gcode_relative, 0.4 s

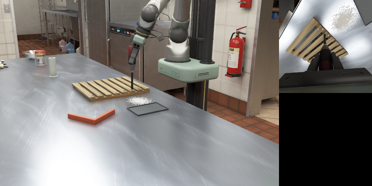R 488 267 170, 28 -22 -93, 62 79 0, 35. Base. Camera 1147 1540 455, -46 -84 -30, -88 48 0

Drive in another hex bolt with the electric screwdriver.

G91 G1 X0.0 Y0.0 Z-1.4 A0.0 B0.0 C0.0 S25.3
